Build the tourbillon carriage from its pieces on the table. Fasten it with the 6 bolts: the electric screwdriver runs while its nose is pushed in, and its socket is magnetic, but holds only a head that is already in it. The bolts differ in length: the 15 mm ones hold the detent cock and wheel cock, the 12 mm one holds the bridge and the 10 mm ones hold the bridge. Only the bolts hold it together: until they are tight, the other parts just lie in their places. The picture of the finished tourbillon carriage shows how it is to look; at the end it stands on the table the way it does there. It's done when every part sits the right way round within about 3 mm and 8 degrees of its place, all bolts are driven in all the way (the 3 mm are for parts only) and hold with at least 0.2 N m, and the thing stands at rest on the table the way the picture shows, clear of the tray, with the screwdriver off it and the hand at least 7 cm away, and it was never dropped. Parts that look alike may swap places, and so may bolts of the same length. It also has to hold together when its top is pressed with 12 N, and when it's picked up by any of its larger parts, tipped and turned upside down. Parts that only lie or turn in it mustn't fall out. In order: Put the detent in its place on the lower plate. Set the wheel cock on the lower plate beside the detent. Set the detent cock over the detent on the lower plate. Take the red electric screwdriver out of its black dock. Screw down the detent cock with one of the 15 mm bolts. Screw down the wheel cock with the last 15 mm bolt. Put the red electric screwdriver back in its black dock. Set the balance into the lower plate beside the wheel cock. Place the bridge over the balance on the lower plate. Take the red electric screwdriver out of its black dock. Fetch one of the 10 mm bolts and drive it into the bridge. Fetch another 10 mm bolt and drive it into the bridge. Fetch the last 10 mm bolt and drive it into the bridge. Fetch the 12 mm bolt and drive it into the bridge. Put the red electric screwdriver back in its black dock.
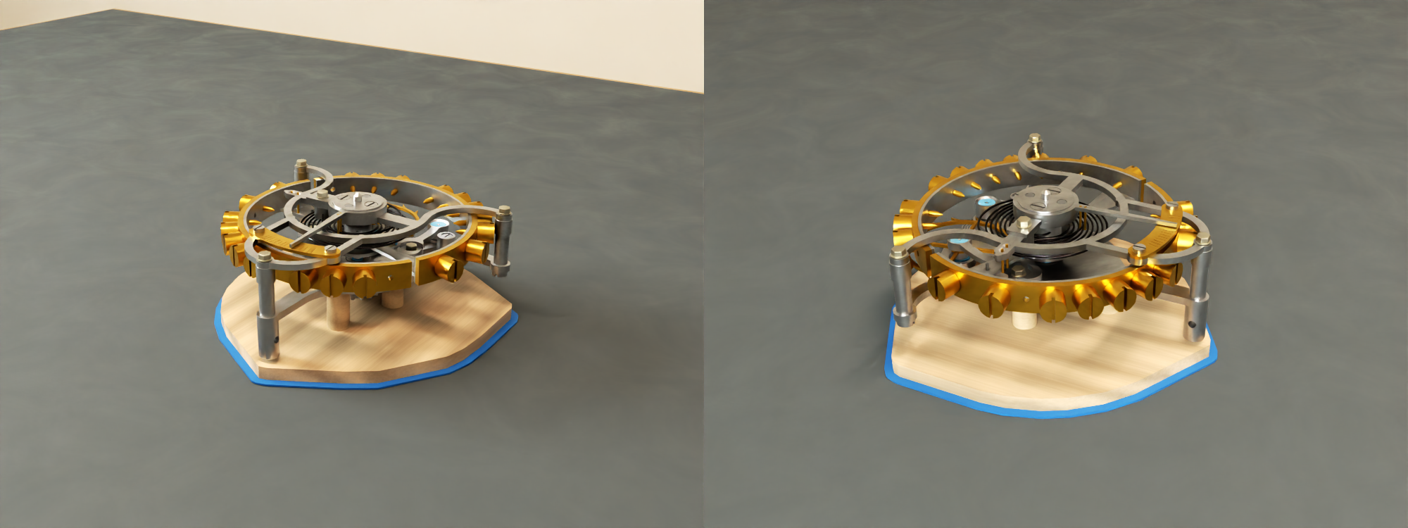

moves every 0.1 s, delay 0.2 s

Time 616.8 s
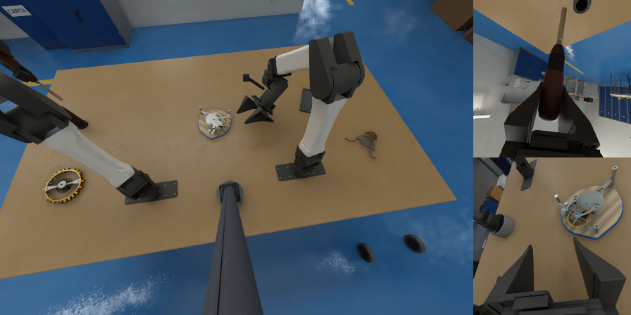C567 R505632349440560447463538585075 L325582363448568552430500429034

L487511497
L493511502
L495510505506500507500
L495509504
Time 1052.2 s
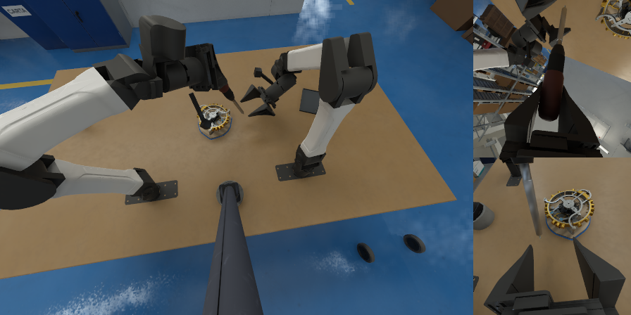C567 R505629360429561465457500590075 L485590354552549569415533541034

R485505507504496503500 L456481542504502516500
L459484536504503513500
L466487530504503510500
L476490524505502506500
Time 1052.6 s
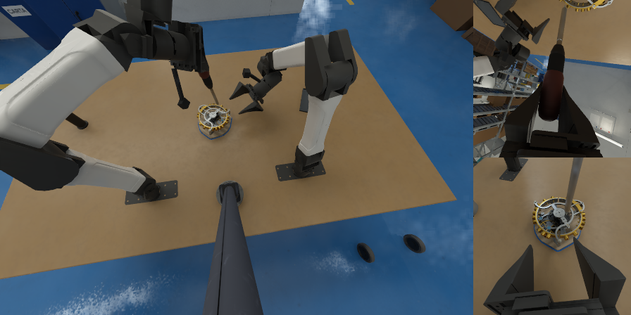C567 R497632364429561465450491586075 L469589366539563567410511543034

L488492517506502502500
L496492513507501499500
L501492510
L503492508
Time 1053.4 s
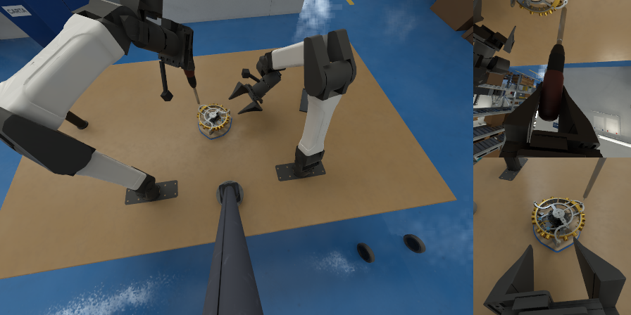C567 R497632364429561465450491586075 L460595372533570563410502544034

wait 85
L503481508
L503482508
L503485509
L503486509
L503486509
L503486508
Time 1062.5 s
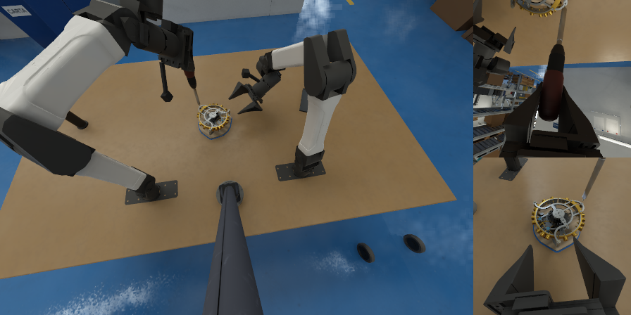C567 R497632364429561465450491586075 L460596372534570563411503545034

L503486507508501497500
L503486507507501498500
L503486509506500498500
L503487510
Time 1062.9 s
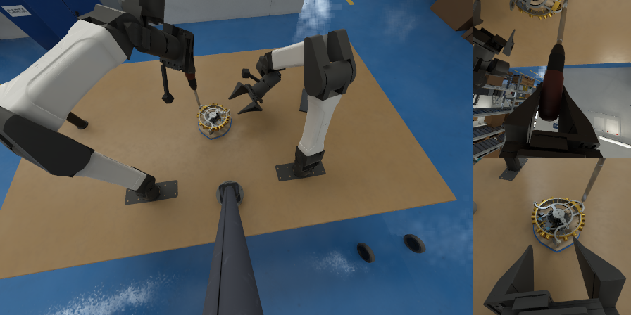C567 R497632364429561465450491586075 L460597372534570563411503545034

L504487511
L505486512
L504485512507500497500
L505484511
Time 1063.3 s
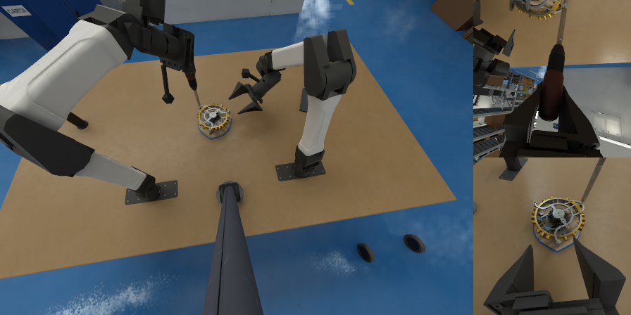C567 R497632364429561465450491586075 L460598372533570563411502545034

hold
hold
hold
hold
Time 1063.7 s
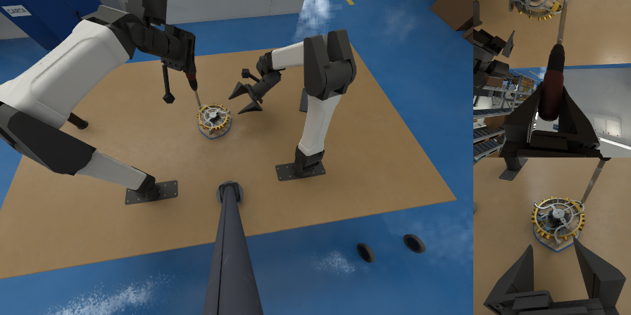C567 R497632364429561465450491586075 L460598372533571562411503545034

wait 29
L503488507506500498500
L501495503503500499500
L497502500501500500500
L496507495499500501500
L495509494498500501500
L496509494
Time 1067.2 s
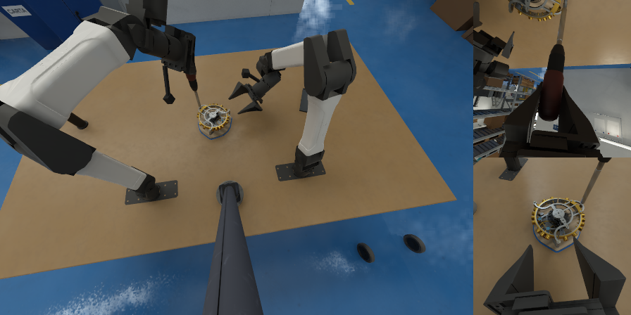C567 R497632364429561465450491586075 L460599372533571563411502545034

L496509495496500502500
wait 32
L497509495
L496513492495500502500
L494518490493500503500
L493524486490500504500
L491530482487500506500
L489537478484500507500
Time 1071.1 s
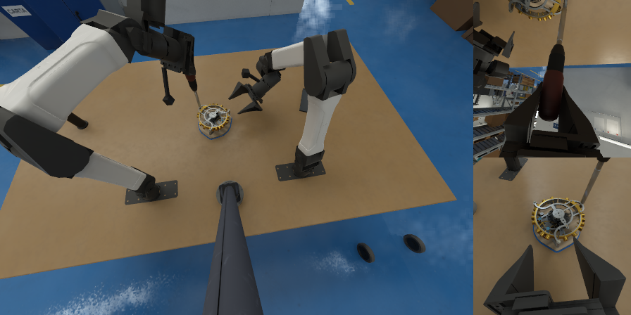C567 R497632364429561465450491586075 L459599372534570563411502545034

L488543474481500508500
L486549469478500510500
L484553465476500511500
L483554465475499511500
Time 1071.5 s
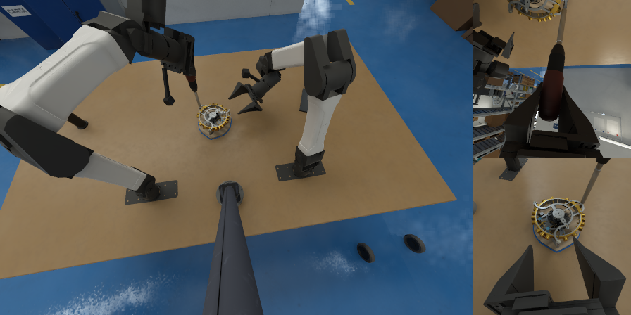C567 R497632364429561465450491586075 L459600372533570563411502545034

hold
L483553465
hold
hold
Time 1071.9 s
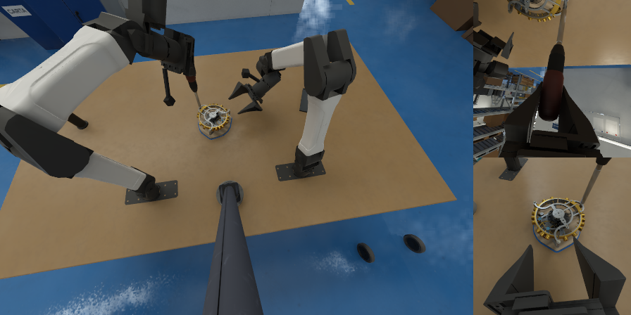C567 R497632364429561465450491586075 L459600372533571563410502544034

L484553464
hold
L484553465
hold
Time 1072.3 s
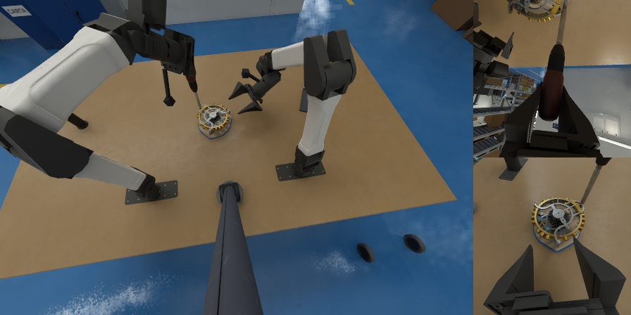C567 R497632364429561465450491586075 L459601372533570563410502544034

hold
hold
hold
hold
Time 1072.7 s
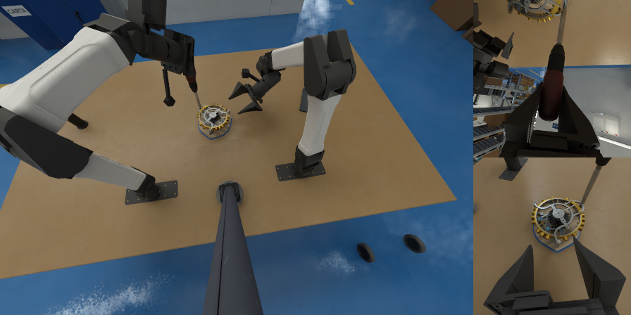C567 R497632364429561465450491586075 L459601372533570563410502544034

L484553465
hold
hold
hold
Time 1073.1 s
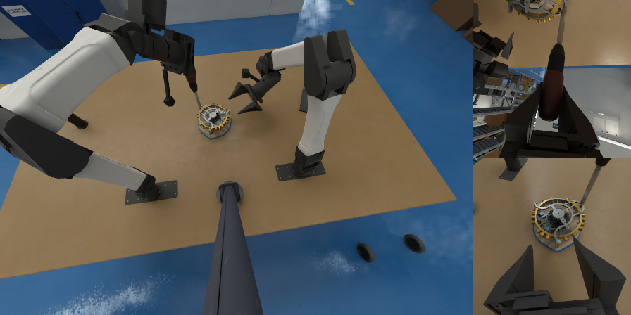C567 R497632364429561465450491586075 L459601372533570563410502544034

hold
hold
hold
hold
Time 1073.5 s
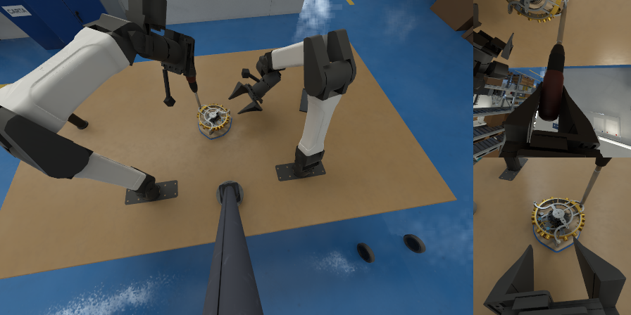C567 R497632364429561465450491586075 L459601372533571563410502544034

L484553465
hold
hold
hold
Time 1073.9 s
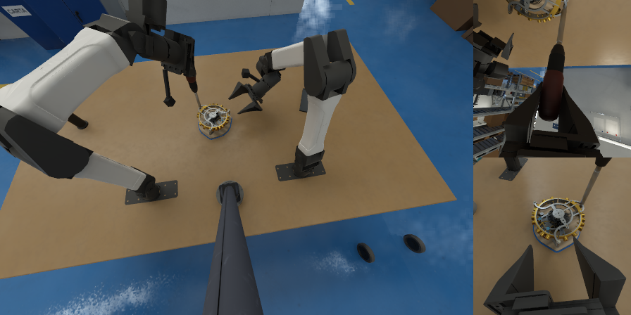C567 R497632364429561465450491586075 L459601372533571563410502544034

hold
hold
hold
hold
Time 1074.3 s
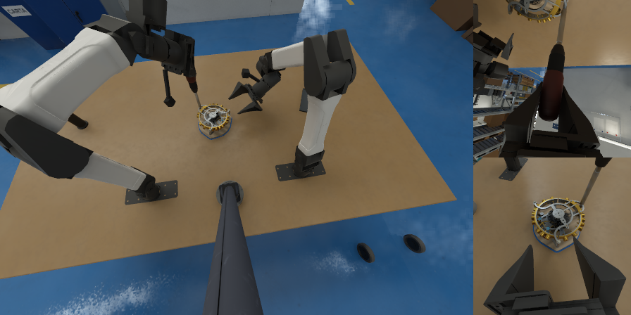C567 R497632364429561465450491586075 L459601372533571563410502544034

L484553465
hold
hold
hold
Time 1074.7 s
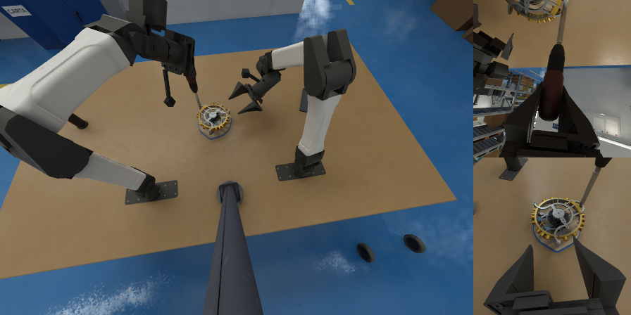C567 R497632364429561465450491586075 L459601372533571563410502544034

hold
hold
hold
hold
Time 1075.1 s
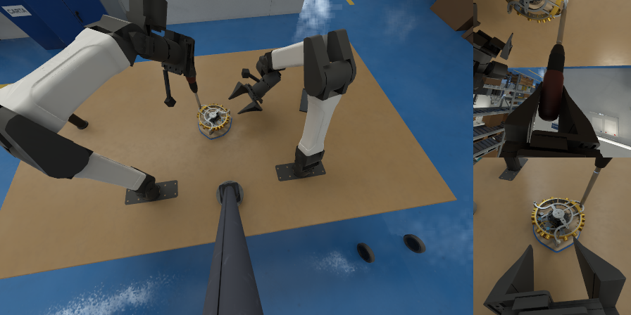C567 R497632364429561465450491586075 L459601372532571563410502544034

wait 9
L487544470479501509500
L490531479485501507500
L494517487491501504500
L498502495498501501500
L500489502504500499500
L501478508509500497500
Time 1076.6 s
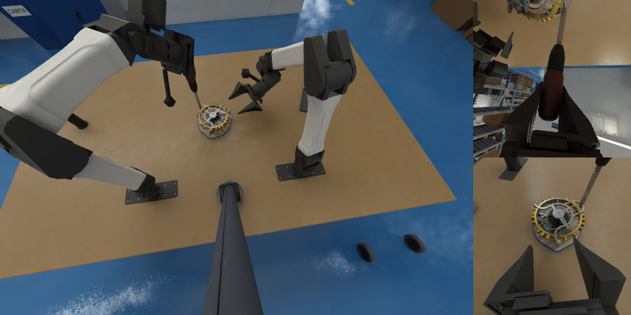C567 R497632364429561465450491586075 L459600372533570564410503544034

L502469512512500496500
L504464513514500495500
L505459515516500495500
L506455517517501494500
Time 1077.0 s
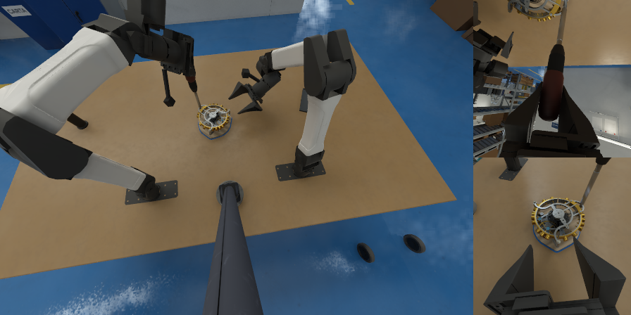C567 R497632364429561465450491586075 L459599372534569564410503544034

L505450519519500493500
L507446519521500493500
L507444520521500492500
hold
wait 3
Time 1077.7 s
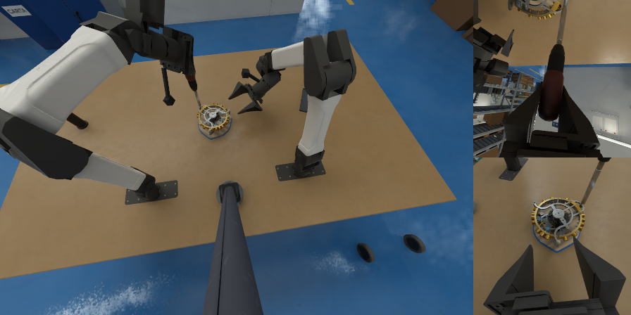C567 R497632364429561465450491586075 L460596373535566567410503544034

hold
L504461512515500495500
hold
hold
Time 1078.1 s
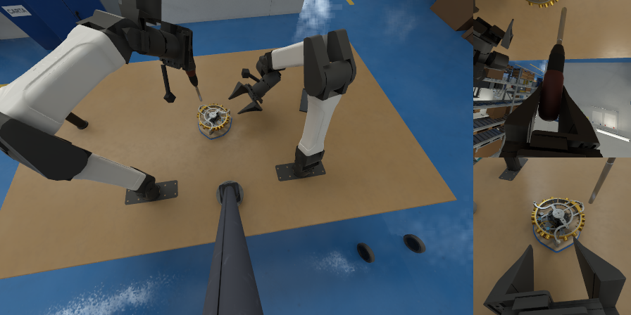C567 R497632364429561465450491586075 L461594374536563569410503544034

L502468511
hold
hold
hold
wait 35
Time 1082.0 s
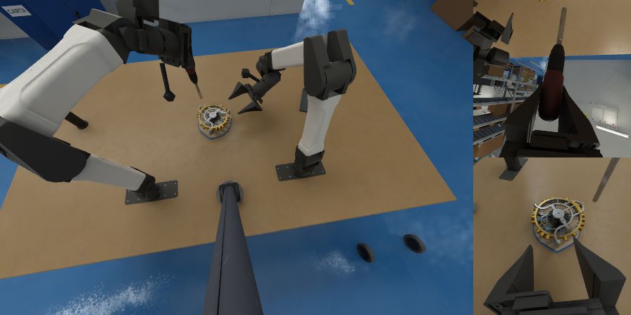C567 R497632364429561465450491586075 L460593374536562570410503544034

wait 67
R499501501500500501460
R503502503502500500460 L507470508511500495500
R508503505504499498460 L512471505511500493500
R519507511507499496481 L521472500511499490500
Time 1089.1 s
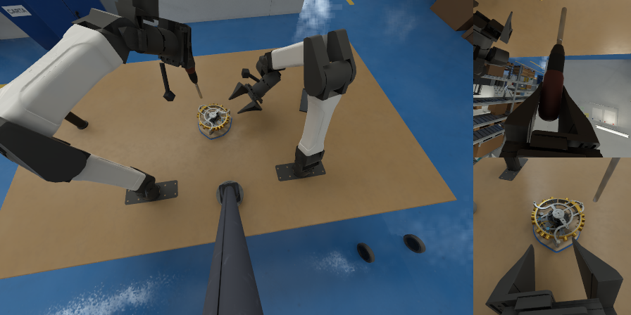C567 R497632364429561465450491586048 L461593374536562570410503544034

R530510518511500494500 L533474492510499486500
R542512524514500491500 L543478483508499482500
R551514527516499488500 L550480476507500479500
R556513527517498487500 L551480470506500477500
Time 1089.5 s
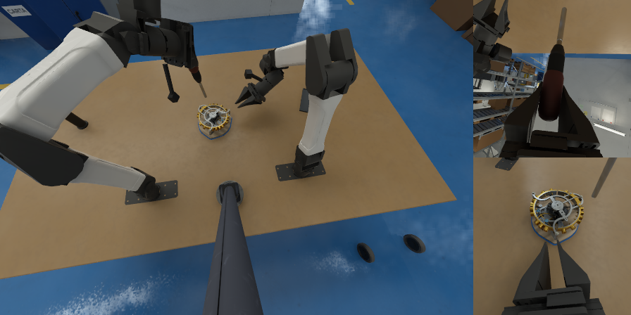C567 R504634368432567471449486585018 L467591371540557572410509543034

R560512525516497486500 L550477466505499475500
R562511522514497485500 L546475466505499475500
R563509519513496485500 L540474468505499476500
R565508515511496485500 L532473475505500479500
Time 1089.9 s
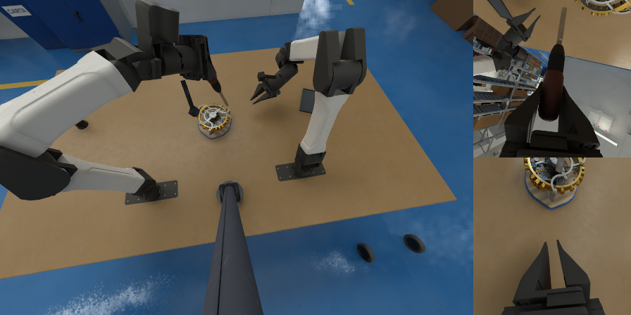C567 R523640377444581483444478580018 L483593359550550570414528542034

R566506510509496485500 L525474483505500482500
R567504507508496484500 L517473492
R567502504507495484500 L511473499507499489500
R567500501505495484500
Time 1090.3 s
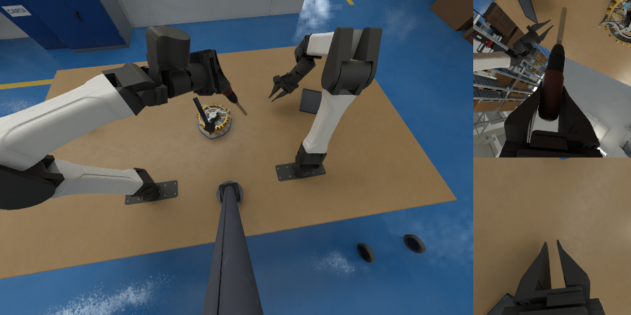C567 R545643382461592492437479575018 L492593348558544569419542541034

R568499498503495484500
R567497494502495485500
R565496490501495485500
R561497488500495486500
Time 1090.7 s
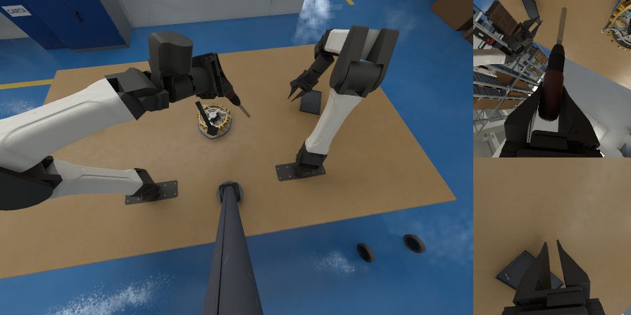C567 R568644382480598495430489570018 L493593347558544569419543540034

R555499487499496487500
R544501489499497490500
R532504491499498493500
R520506495499498495500
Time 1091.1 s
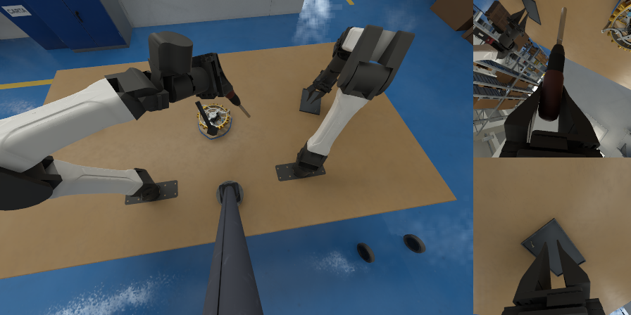C567 R589644378496600494425501567018 L493594347558544569419543540034

R510508497
R504508498
hold
hold
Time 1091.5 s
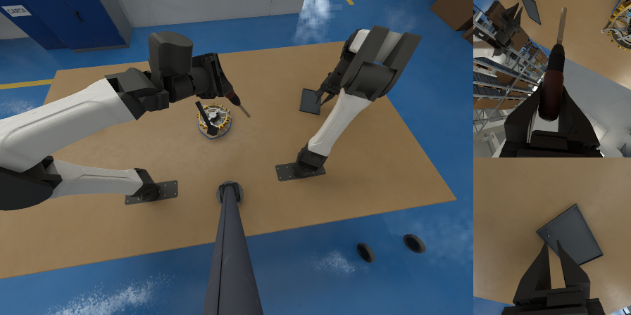C567 R595645376501600493424505565018 L493594347558544569419543540034

hold
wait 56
R501503499499500500482
R501505498
R502507498
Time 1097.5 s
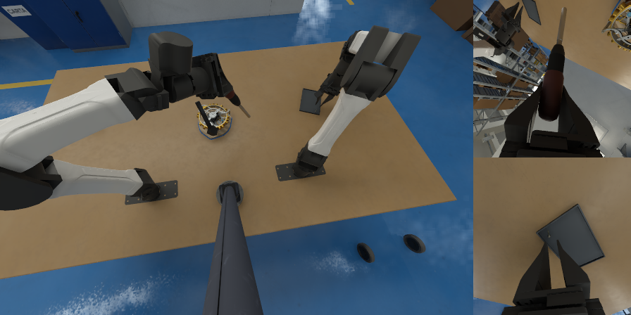C567 R595646376501600493424505565014 L493594347558544569419543540034

R502510496
R503512495
R503512494
R502511495
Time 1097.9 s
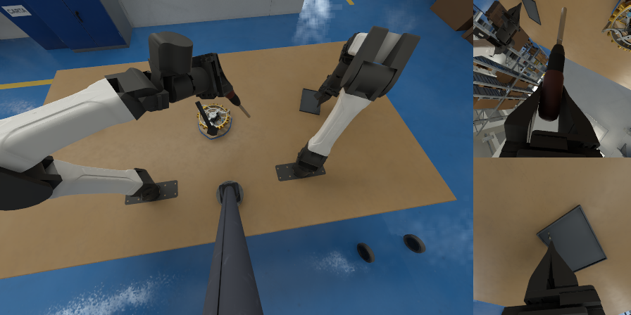C567 R595648375501600493424506565000 L493594347558544569419543540034

R501509497
R501508498
hold
R502505499
